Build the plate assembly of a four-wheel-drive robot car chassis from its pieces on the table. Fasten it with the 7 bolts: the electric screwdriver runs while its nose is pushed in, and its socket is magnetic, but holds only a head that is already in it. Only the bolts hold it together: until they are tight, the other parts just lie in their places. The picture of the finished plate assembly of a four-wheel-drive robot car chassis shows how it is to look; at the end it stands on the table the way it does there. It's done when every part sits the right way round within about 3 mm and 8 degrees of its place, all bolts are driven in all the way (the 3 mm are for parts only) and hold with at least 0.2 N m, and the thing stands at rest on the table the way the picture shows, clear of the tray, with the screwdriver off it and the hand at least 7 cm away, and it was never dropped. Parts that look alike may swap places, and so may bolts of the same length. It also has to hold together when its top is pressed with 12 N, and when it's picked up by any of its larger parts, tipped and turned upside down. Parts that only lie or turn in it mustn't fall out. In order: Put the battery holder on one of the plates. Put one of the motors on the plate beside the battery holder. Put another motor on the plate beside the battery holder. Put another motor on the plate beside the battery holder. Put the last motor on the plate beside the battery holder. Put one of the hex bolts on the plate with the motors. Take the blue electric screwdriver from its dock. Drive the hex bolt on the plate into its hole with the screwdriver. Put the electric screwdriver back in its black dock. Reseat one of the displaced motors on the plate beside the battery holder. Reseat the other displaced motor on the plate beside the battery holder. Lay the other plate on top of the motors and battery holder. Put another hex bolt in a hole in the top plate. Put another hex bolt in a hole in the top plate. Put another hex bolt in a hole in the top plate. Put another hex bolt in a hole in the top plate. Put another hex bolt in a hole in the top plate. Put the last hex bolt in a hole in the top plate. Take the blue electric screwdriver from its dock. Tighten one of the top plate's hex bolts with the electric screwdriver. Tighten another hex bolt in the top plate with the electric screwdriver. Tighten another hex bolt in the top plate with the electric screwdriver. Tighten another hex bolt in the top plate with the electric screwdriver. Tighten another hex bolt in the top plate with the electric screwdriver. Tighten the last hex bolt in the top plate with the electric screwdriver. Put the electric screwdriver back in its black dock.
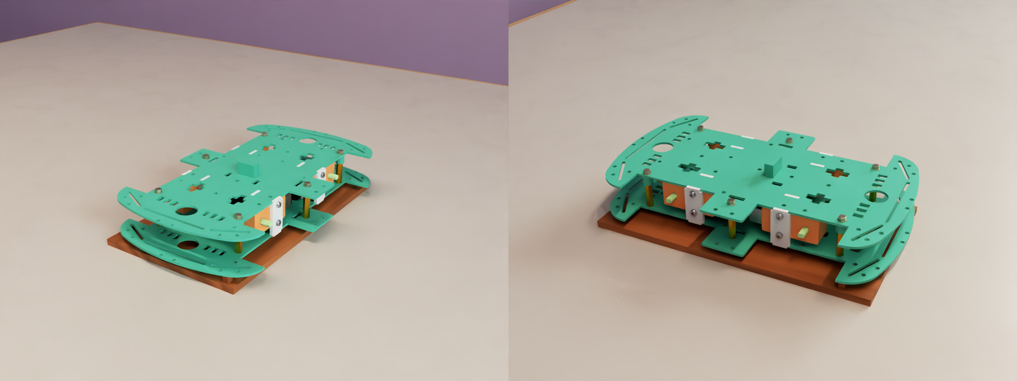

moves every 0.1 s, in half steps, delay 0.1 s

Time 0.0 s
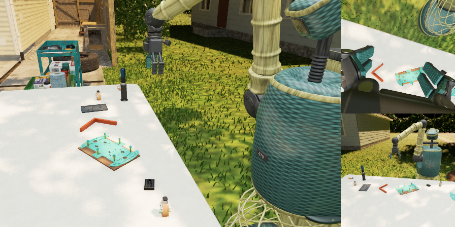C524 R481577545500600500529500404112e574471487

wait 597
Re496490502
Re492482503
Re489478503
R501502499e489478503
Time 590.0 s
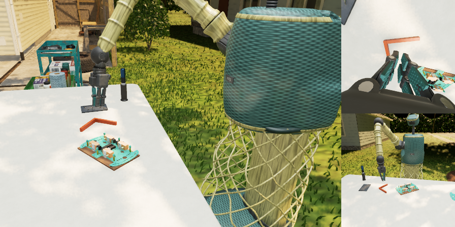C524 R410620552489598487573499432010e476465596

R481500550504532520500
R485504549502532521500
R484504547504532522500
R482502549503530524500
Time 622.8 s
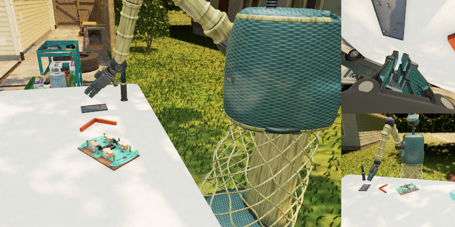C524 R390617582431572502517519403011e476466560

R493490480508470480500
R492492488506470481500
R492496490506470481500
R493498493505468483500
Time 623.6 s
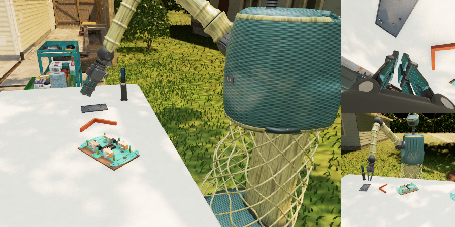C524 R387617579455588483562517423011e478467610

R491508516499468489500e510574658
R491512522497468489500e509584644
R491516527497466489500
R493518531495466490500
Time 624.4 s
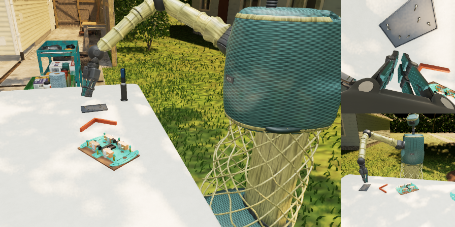C524 R383625594482591463592502461011e483506660

R495536538496482496500
R497530521497488500500
R502522507
R503508497500498500500
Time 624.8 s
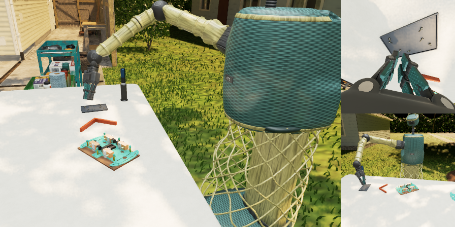C524 R382632600487591459596500470011e483515663

hold
hold
hold
hold
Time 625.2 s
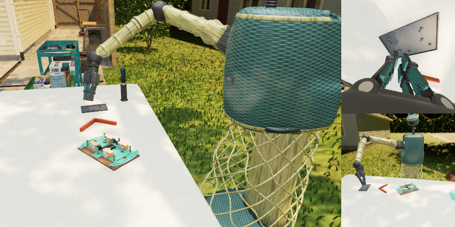C524 R383632599488591460596500471011e483515663

hold
hold
hold
hold
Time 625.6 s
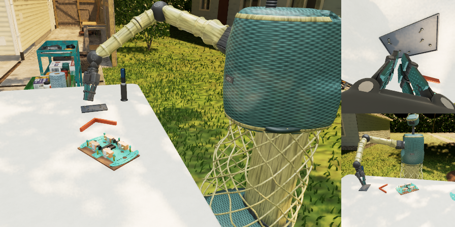C524 R382633600488591460596500471011e483515663

hold
hold
hold
hold
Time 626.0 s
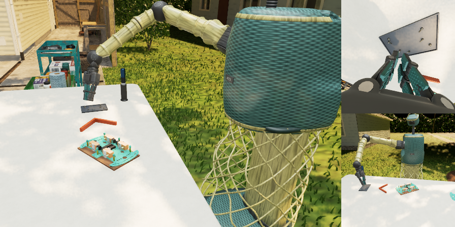C524 R382633599488591460596500471011e483515663

hold
hold
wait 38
R500502497
R498506490
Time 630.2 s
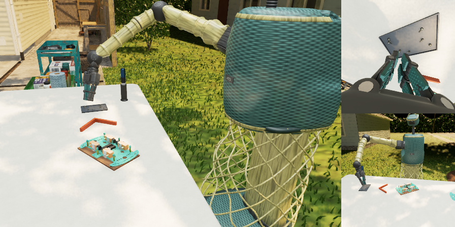C524 R382633599488591460596500471011e482515663

R493518480
R490530469
R492538471500502500500
R496538478
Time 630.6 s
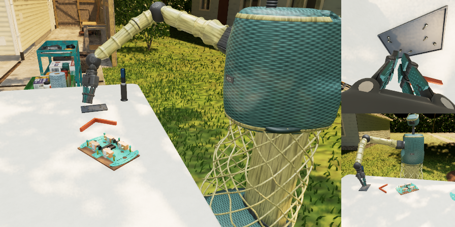C524 R381638595488591460596500471011e478518658

R499530489
R501518496
R503508497
hold
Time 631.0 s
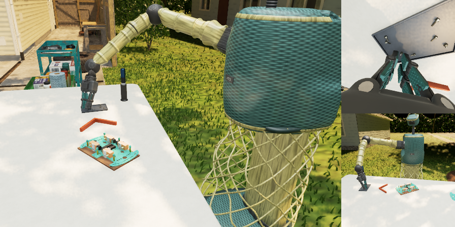C524 R380644593488591460595500470011e476520657

R501500499
hold
R501500499500500500495
R501500499500500500495
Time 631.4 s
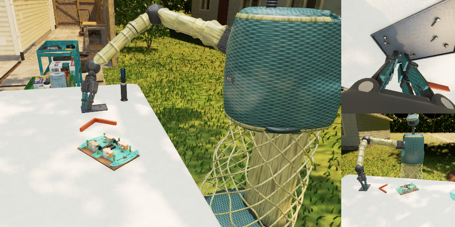C524 R381644593488591460595500470011e476520657

R501500499500500500495
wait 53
R499498499
R499492499500502500500
R500488500499508501500
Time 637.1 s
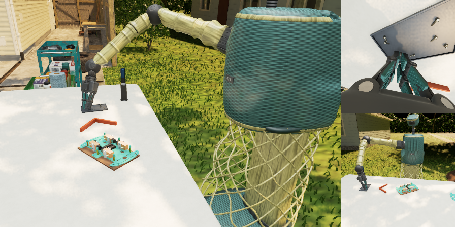C524 R380644593488591460595500470006e476519657

R500484500499516501500
R500486503500524500500
R497490500500530500500
R499496499501534499500
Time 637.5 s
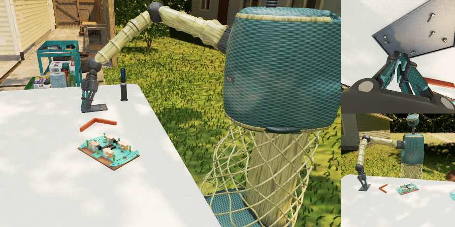C524 R380641593482590461590500457006e477514656

R499498499503536500500
R497496500501536501500
R499496501500536500500
R497498503500534500500
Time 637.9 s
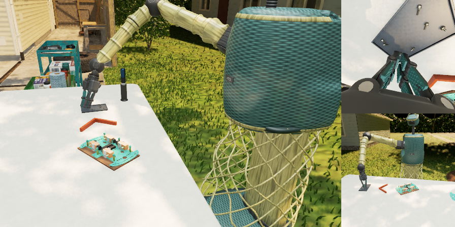C524 R379641593472590468576500435006e474504647

R497498503500534500500
R499498501501534499500
R500500500503536500500
R499500501501536501500
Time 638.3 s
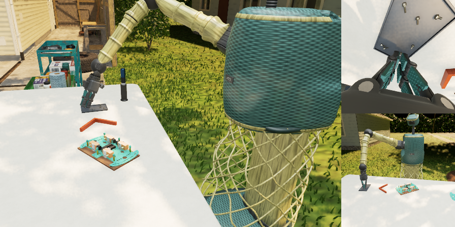C524 R379641594465591476556499417006e470495633

R499500501500536500500
R497500503500536500500
R497500503503536500500
R500502500503532500500
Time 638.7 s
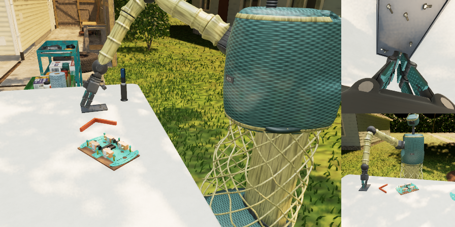C524 R378641595460590486532499405006e466488616

R500502497500528500500
R500506500500520500500
R500510503501512499500
R500510503
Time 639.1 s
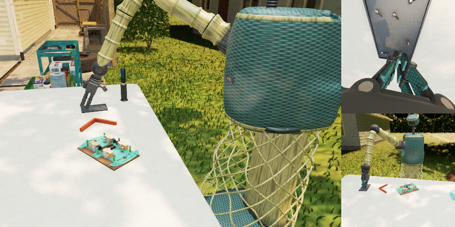C524 R378642595458591494514500401006e464487604

R500506500
R501502499501500501500
R500500497
hold
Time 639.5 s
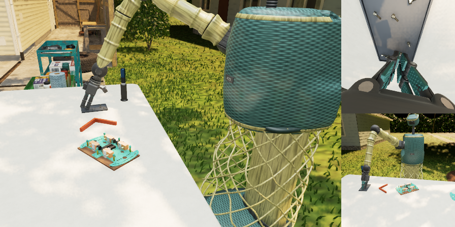C524 R378643595458591495513500401006e463487603

hold
hold
R501500501500500500505
hold
